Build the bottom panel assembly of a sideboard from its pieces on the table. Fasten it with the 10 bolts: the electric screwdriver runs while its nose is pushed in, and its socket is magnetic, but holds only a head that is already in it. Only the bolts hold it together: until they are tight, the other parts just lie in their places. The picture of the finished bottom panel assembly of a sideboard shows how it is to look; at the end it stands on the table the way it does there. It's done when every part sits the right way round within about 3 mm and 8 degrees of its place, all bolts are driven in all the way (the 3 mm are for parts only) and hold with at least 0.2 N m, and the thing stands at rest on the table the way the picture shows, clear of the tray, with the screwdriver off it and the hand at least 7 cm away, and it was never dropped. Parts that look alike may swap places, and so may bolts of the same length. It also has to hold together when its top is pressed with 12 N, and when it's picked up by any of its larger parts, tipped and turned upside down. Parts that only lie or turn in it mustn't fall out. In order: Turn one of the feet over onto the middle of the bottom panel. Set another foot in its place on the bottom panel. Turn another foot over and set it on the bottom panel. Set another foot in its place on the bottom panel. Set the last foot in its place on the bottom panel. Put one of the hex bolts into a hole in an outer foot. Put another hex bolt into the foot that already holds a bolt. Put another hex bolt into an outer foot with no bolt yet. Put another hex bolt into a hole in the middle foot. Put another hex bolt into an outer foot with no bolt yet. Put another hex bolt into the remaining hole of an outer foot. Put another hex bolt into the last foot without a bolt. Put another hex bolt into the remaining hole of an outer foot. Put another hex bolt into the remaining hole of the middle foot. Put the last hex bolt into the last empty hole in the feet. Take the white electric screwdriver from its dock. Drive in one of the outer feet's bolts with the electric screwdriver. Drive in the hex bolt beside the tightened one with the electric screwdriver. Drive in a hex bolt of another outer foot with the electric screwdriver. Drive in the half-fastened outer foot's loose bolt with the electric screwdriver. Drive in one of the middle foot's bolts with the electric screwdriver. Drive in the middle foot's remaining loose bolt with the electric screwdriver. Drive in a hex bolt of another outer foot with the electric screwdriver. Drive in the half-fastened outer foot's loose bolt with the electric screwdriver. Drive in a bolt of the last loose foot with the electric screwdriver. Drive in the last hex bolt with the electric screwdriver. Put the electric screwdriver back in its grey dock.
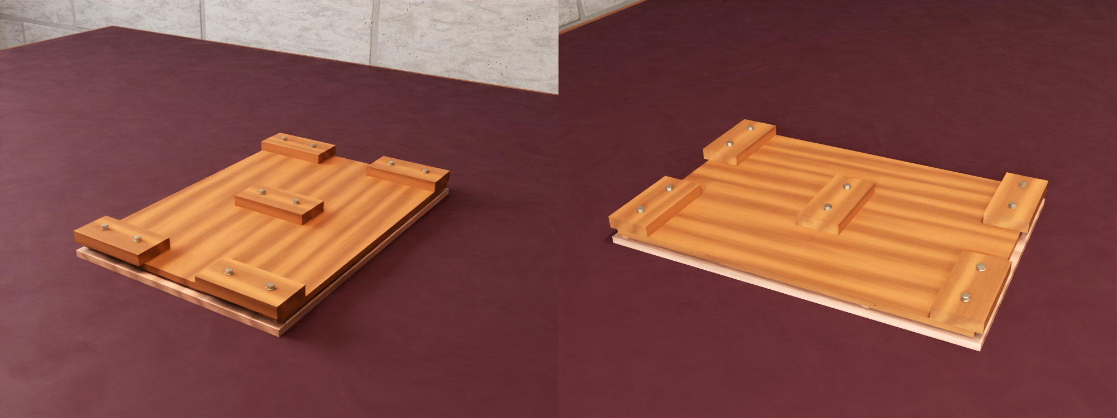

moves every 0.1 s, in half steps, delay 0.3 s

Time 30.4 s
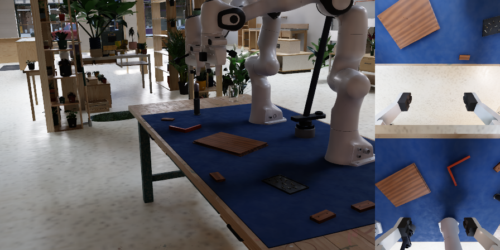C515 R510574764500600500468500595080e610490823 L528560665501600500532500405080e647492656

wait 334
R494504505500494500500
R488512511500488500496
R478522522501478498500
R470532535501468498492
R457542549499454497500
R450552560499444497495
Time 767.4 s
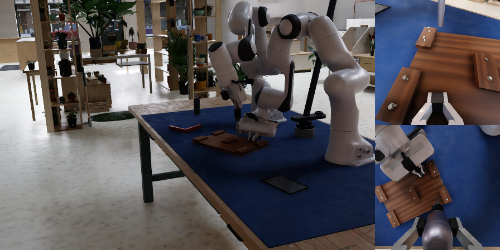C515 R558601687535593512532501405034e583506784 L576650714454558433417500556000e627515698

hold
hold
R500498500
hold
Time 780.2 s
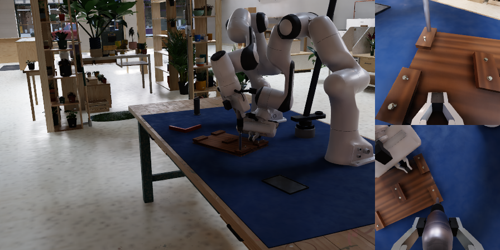C515 R560609678534593512533500406034e579513775 L576650714454558433417500556000e627515698

hold
R500508500
hold
hold
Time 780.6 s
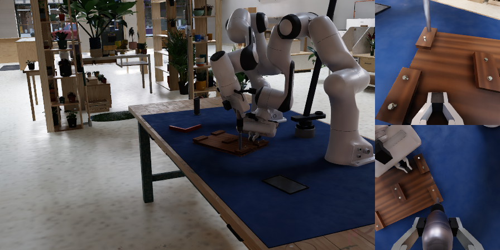C515 R559609678535593512533500406034e579514775 L576650714454558433417500556000e627515698

hold
hold
hold
hold
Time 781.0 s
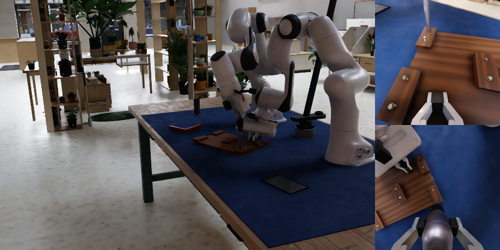C515 R559610678534593512533500406034e579514775 L576650714454558433417500556000e627515698

R500508500
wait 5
R499510502
hold
R500508500
R500508500
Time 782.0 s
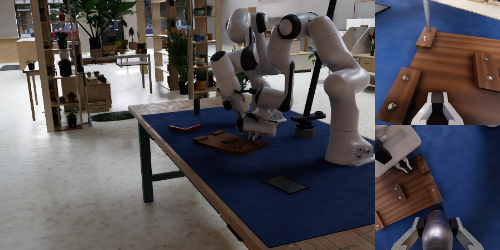C515 R559610678534593512533500406034e579514775 L576650714454558433417500556000e627515698

hold
hold
hold
hold
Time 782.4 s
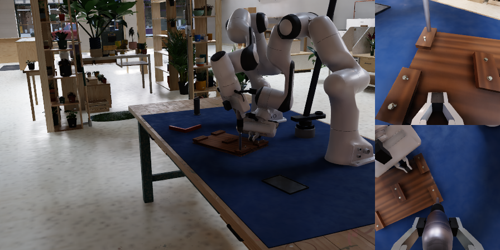C515 R559610678534593512533500406034e579514775 L576650714454558433417500556000e627515698

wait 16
R500506500
R500504500
R500500500
R500496500
R499492502
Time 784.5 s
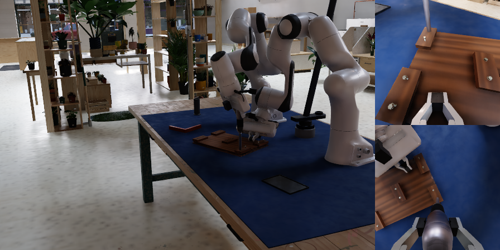C515 R559610678534593512533500406034e579514775 L576650714454558433417500556000e627515698

R499484502
R501472503
R507468504
R515472513
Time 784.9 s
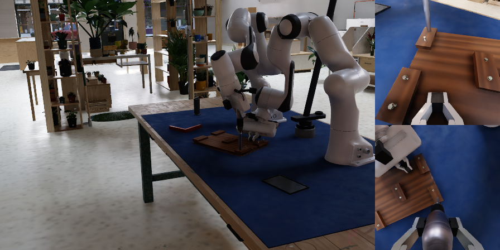C515 R559609678534593512533500406034e579513776 L576650714454558433417500556000e627515698

R521476521
R522480522
R522486522
R519494519
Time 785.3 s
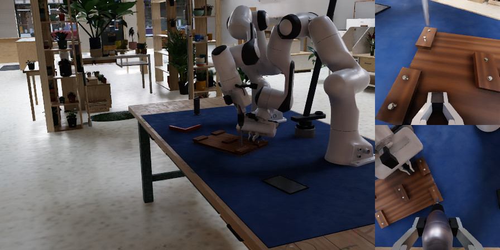C515 R561604680534593512533500406034e581510778 L576650714454558433417500556000e627515698

R513496512
R506498506
hold
hold
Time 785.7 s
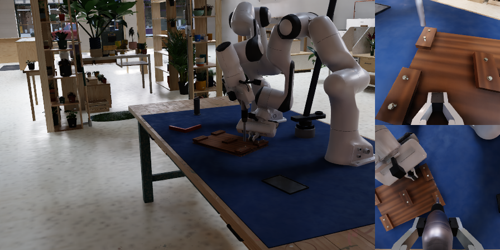C515 R566601684534593511533500406034e584506783 L576650714454558433417500556000e627515698

hold
hold
hold
hold
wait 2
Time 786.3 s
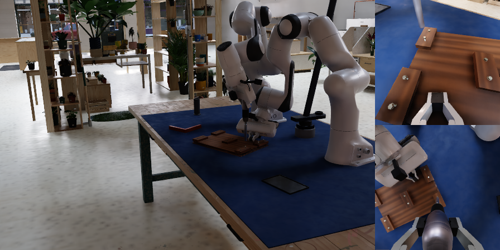C515 R566601685534593512533500406034e584505783 L576650714454558433417500556000e627515698

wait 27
R500502500
R500508500
R499516502
R499522502
R500520500
R498516499
R500512500
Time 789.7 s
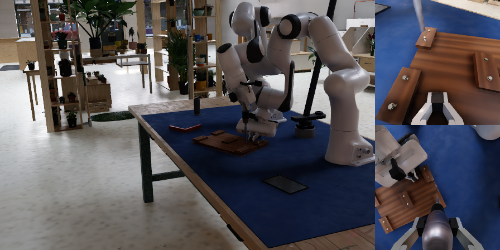C515 R566603685534593512533500406034e584506783 L576650714454558433417500556000e627515698

R500510500
R500506500
R500504500
R500504500
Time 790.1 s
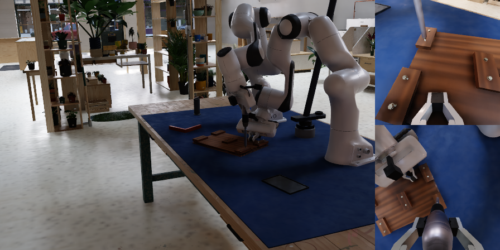C515 R566607685534593512533500406034e583507782 L576650714454558433417500556000e627515698

R500504500
R500504500
R500506500
hold
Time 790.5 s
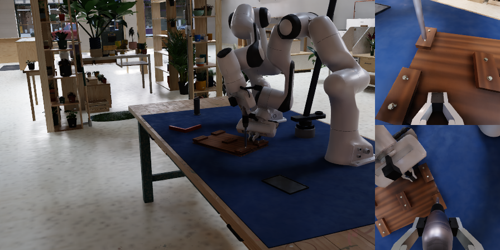C515 R566607685534593512533500406034e583507781 L576650714454558433417500556000e627515698

R500506500
R500506500
R500508500
hold
R499508502
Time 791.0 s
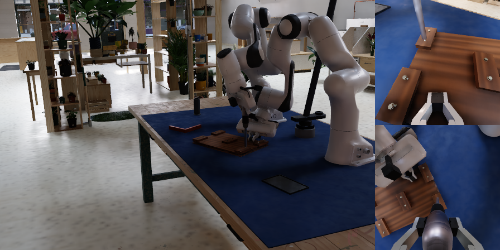C515 R566608685534593512533500406034e583507781 L576650714454558433417500556000e627515698

R499508502
R499510502
hold
hold
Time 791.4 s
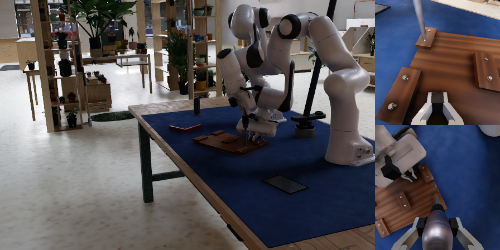C515 R566608685534593512533500406034e583508781 L576650714454558433417500556000e627515698

R502508501
hold
hold
R499508502
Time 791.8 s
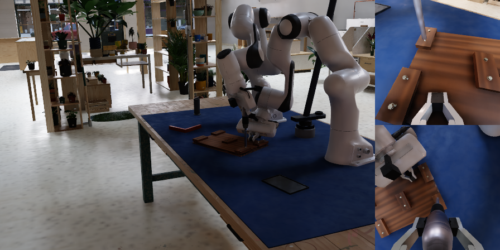C515 R566608685534593512533500406034e583508781 L576650714454558433417500556000e627515698

hold
hold
R500508500
hold
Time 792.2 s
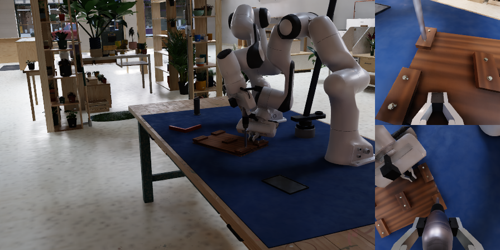C515 R566608685534593512533500406034e583508781 L576650714454558433417500556000e627515698

hold
hold
hold
hold
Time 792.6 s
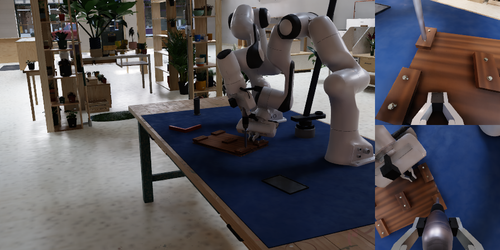C515 R566608685534593512533500406034e582508781 L576650714454558433417500556000e627515698

hold
hold
hold
hold
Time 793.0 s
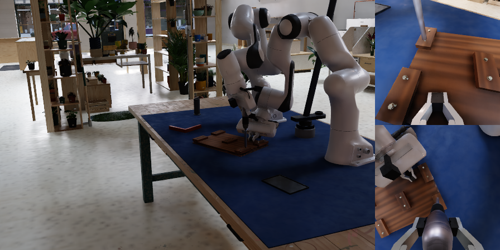C515 R566609685534593512533500406034e582508781 L576650714454558433417500556000e627515698

hold
hold
hold
hold
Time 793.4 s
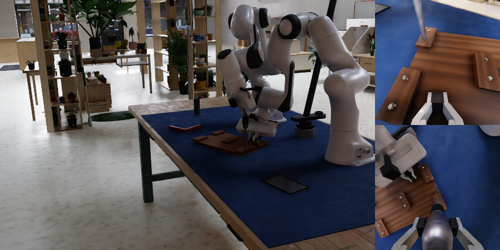C515 R566609685534593512533500406034e582508781 L576650714454558433417500556000e627515698

hold
hold
hold
hold
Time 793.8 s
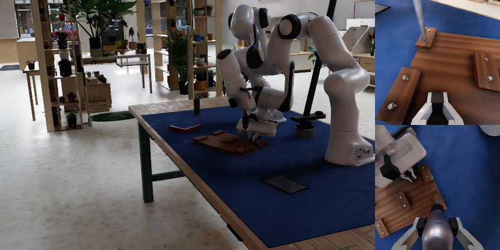C515 R566609685534593512533500406034e582508781 L576650714454558433417500556000e627515698

hold
hold
hold
R500508500
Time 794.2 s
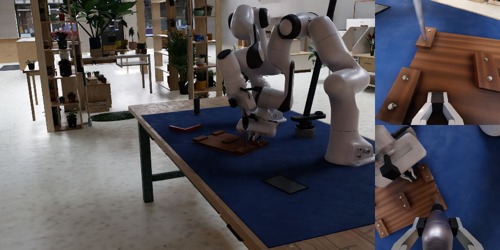C515 R566609685534593512533500406034e582508781 L576650714454558433417500556000e627515698

hold
hold
hold
hold
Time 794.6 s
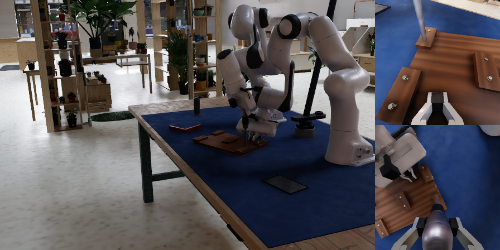C515 R566609685534593512533500406034e582508781 L576650714454558433417500556000e627515698

hold
hold
hold
hold
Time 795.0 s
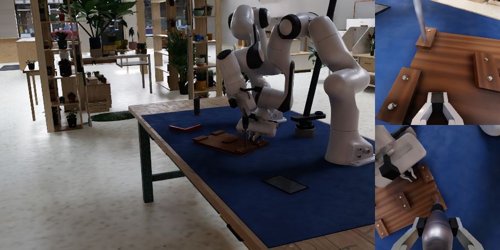C515 R566609685534593512533500406034e582508781 L576650714454558433417500556000e627515698

hold
hold
hold
hold
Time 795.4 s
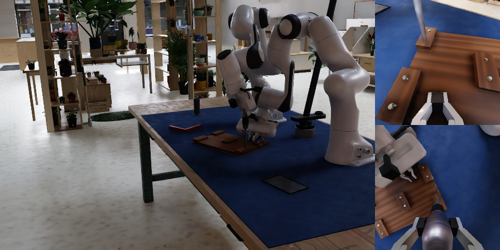C515 R566609685534593512533500406034e582508781 L576650714454558433417500556000e627515698

R499506502
hold
hold
R500506500
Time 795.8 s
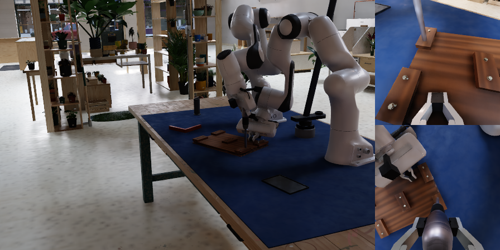C515 R566609685534593512533500406034e582508781 L576650714454558433417500556000e627515698

hold
hold
hold
hold
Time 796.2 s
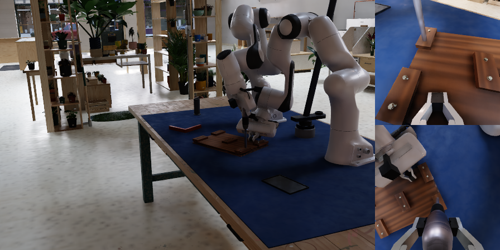C515 R566609685534593512533500406034e582508781 L576650714454558433417500556000e627515698

hold
R500508500
hold
hold
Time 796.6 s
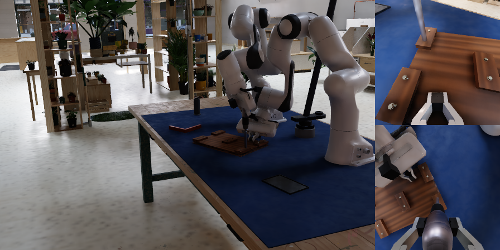C515 R566609685534593512533500406034e582508781 L576650714454558433417500556000e627515698

hold
hold
hold
hold
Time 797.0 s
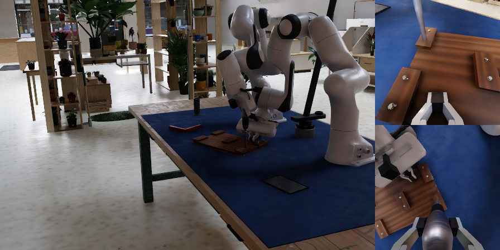C515 R566609685534593512533500406034e582508781 L576650714454558433417500556000e627515698

hold
hold
hold
hold
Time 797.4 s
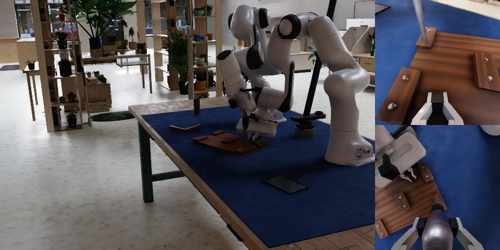C515 R566609685534593512533500406034e582508781 L576650714454558433417500556000e627515698

hold
R499508502
hold
hold
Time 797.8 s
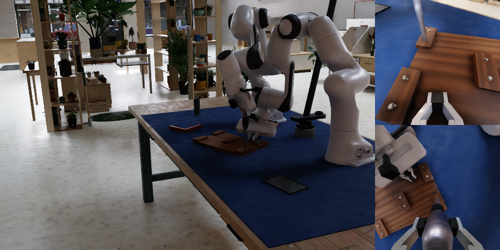C515 R566609685534593512533500406034e582508780 L576650714454558433417500556000e627515698

hold
hold
hold
hold
hold
hold
R500508500
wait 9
R500510500
hold
hold
hold
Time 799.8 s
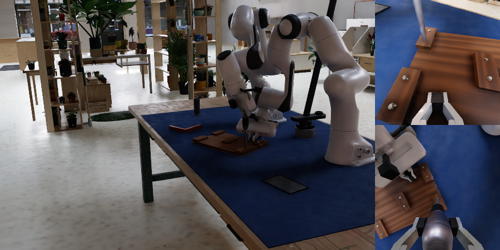C515 R566610685534593512533500406034e582508780 L576650714454558433417500556000e627515698

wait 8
R499506502
R499504502
R499498502
R500494500
R500490500
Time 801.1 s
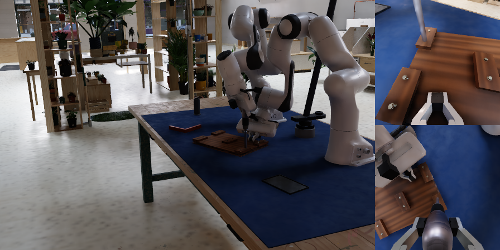C515 R566610685534593512533500406034e582508780 L576650714454558433417500556000e627515698

R500484500
R493478496
R487478488
R479488481e496512486
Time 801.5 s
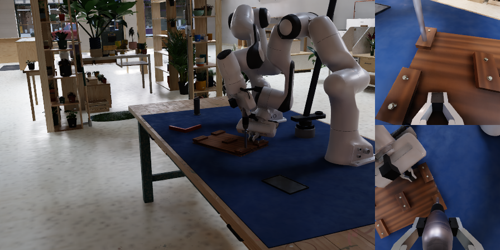C515 R566609685534593512533500406034e582508781 L576650714454558433417500556000e627515698

R474494475
R474500475
R478504478
R485508487
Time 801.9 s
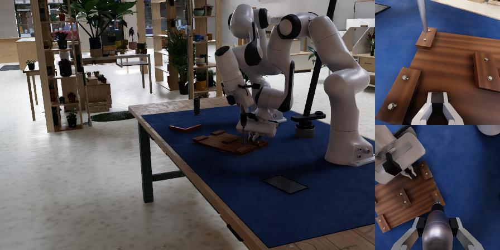C515 R563605682534593512533500406034e582508780 L576650714454558433417500556000e627515698

R494510494
R499510497
R500508500
R500506500
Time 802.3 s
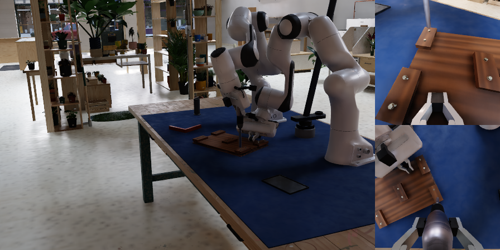C515 R559606678534593512533500406034e580512776 L576650714454558433417500556000e627515698

R500506500
R500506500
R500506500
hold
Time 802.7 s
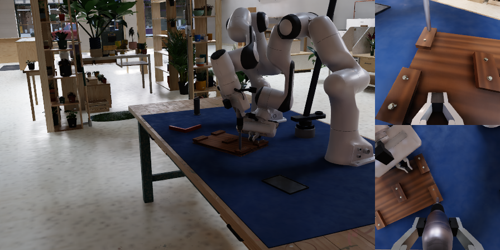C515 R559608678534593512533500406034e579513776 L576650714454558433417500556000e627515698

R500504500
R500506500
hold
R500508500
R499508502
R499510502
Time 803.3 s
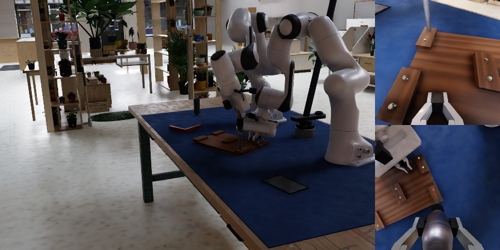C515 R559609678534593512533500406034e579513775 L576650714454558433417500556000e627515698

hold
R500510500
hold
R500508500499502502500
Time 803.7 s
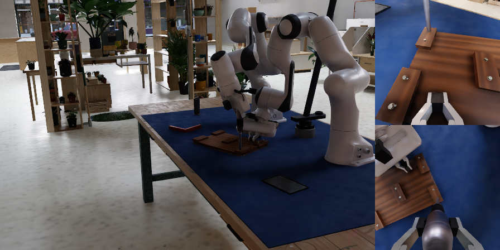C515 R559610678534593512534500406034e579513775 L576650714454558433417500556000e627515698

hold
hold
hold
hold
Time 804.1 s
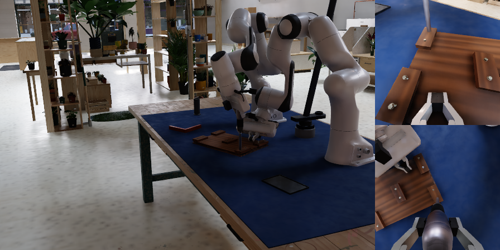C515 R560610678534593512532500405034e579514775 L576650714454558433417500556000e627515698

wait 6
R499504502
R499500502
R499494502
R499490502
R501484503
R506478506
R515480513
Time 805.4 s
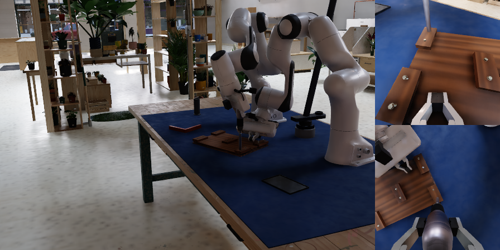C515 R560609678534593511532500405034e579513776 L576650714454558433417500556000e627515698

R523488520
R528494526
R526500525
R519504519
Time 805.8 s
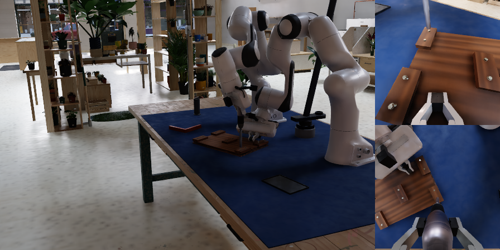C515 R561606680534594511532500405034e581511778 L576650714454558433417500556000e627515698

R509508511
R503510503
R500512500
R500510500
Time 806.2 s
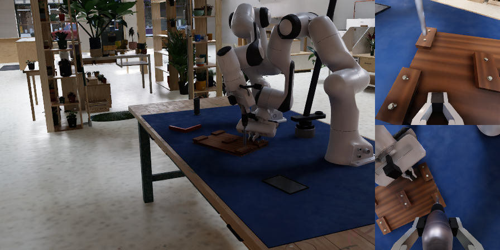C515 R566606685533594511532500405034e584507782 L576650714454558433417500556000e627515698

R500506500
R500504500
R500506500
R500508500
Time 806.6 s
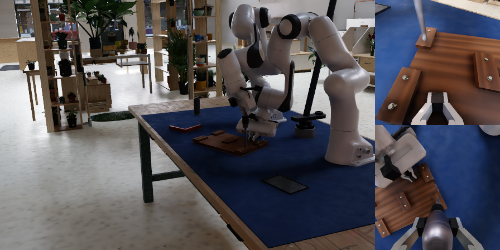C515 R566608685534593511532500405034e583507781 L576650714454558433417500556000e627515698

R500508500
R500508500
R500510500
hold
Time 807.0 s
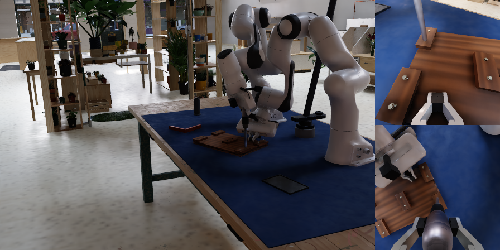C515 R566609685534593512532500405034e583508781 L576650714454558433417500556000e627515698

R502510501
R499512502
hold
hold
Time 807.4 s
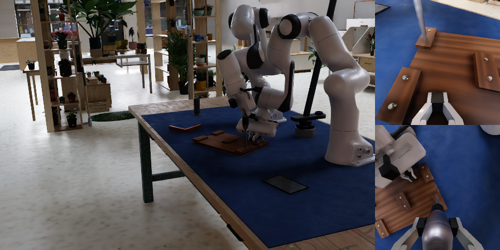C515 R566609685534593512532500405034e583508781 L576650714454558433417500556000e627515698

hold
hold
R500510500
hold
